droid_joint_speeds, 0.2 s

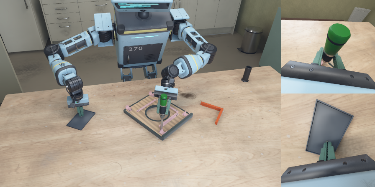R joints 91 70 -70 100 79 -83 -152, 479 -433 15, 0 0 -100, 2 -100 0, 2. L joints 111 17 -85 82 -143 50 -124, 709 -23 162, 75 -37 -55, -43 -90 1, 31. Torso joints 356. Base. Camera 1480 -264 876, -79 14 -60, 18 98 -1

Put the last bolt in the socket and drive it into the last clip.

[0.00, 0.00, 0.00, 0.00, 0.00, 0.00, 0.00, 1.00, 0.00, -0.02, 0.00, -0.01, 0.00, 0.01, 0.01, 1.00, 0.000, 0.000, 0.000, 0.00]
